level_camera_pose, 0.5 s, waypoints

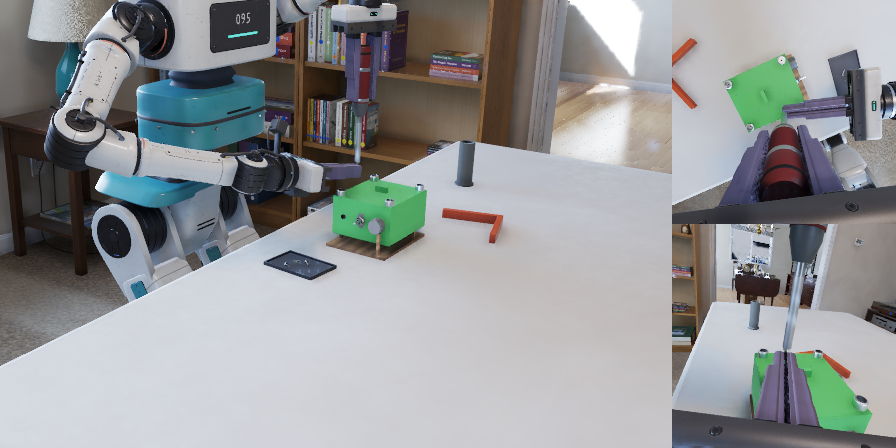R 49 469 1631, 73 15 66, 67 0 -74, 2. L 59 316 1636, 0 100 0, -74 0 -67, 34. Camera 615, 1 34 94, 100 -3 0
R512617658573515566567500426002 L515579659500600500426500433034

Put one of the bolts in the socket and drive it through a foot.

R512617658574514566567499426000 L515580659500600500426500433000
